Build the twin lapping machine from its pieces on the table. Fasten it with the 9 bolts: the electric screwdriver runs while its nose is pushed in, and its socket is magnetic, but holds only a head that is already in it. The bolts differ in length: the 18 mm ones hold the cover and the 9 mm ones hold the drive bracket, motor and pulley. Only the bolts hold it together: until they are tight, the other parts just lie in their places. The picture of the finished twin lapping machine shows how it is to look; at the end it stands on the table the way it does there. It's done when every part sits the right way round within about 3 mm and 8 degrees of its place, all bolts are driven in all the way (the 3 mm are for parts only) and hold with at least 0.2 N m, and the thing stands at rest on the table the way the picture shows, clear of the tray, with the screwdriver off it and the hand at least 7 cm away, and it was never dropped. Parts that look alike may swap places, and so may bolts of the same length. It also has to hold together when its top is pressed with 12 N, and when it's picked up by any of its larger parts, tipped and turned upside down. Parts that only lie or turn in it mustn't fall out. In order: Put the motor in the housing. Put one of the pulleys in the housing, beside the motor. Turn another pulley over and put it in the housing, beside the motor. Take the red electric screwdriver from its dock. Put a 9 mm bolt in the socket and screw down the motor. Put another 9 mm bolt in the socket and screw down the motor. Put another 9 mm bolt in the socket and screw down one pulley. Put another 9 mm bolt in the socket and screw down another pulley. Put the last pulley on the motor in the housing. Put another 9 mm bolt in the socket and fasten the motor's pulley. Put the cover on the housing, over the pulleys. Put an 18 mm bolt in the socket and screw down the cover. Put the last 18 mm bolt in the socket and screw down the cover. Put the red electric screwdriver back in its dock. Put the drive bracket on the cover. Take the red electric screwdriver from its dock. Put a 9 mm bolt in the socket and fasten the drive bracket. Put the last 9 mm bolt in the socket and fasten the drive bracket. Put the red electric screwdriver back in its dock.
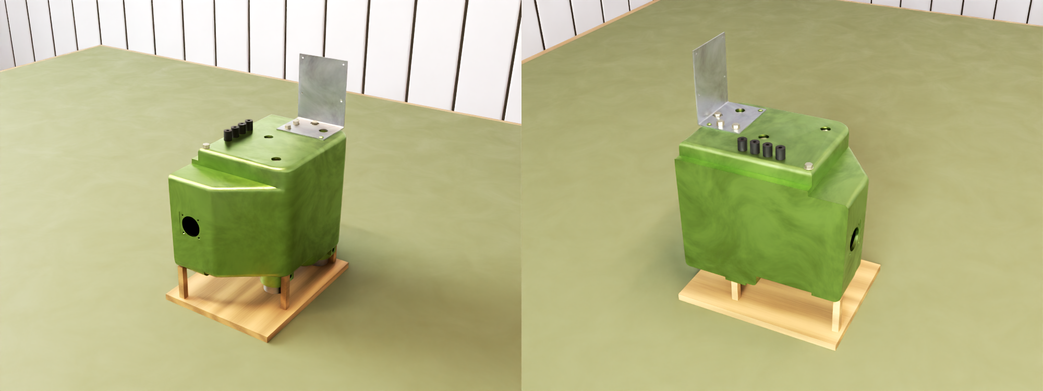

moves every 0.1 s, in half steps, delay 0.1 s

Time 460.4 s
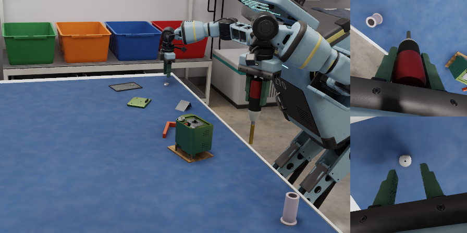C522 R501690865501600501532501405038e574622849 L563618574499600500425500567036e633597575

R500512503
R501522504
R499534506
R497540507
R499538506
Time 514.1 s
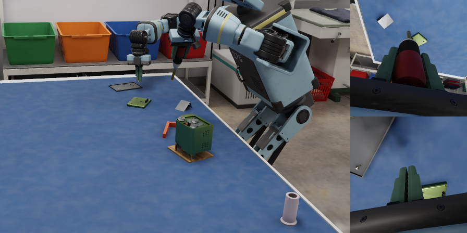C522 R467688827505599484599493485002e502629904 L511627722485587547405500469036e590601675

R541472406475484496500
R541468406475486496500
R541470406476486498500
R540470405474486499500
R541470406474486499500
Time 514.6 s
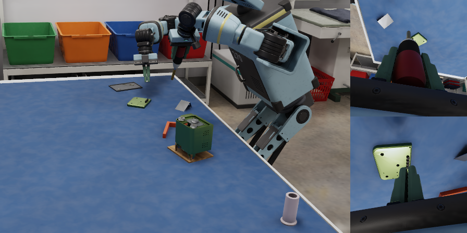C522 R478680801512592463599488501002e499631895 L511627722485587547405500469036e590601675

R541470406476486500500
R540470405476486500500e491506450
R540468405476488500500
R539466408474488502500
R539466408472488503500
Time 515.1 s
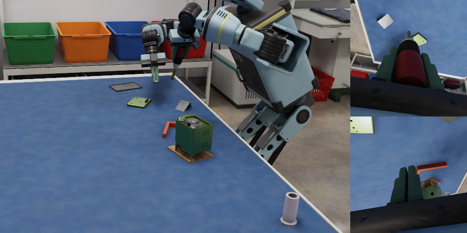C522 R488673777517583447598490516002e496633881 L511627722485587547405500469036e590601675

R539470408474488502500
R538472409475490503500
R536474410478492504500
R533480422482494503500
R527490441487496502500
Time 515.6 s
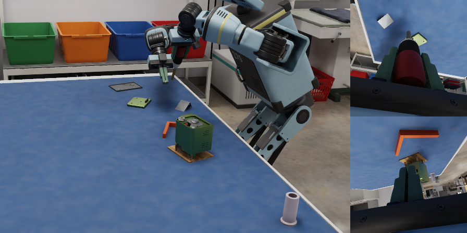C522 R500664749522568430596498529002e497637865 L511627722485587547405500469036e590601675

R516496461491498501500
R508498477
R503500488
hold
hold
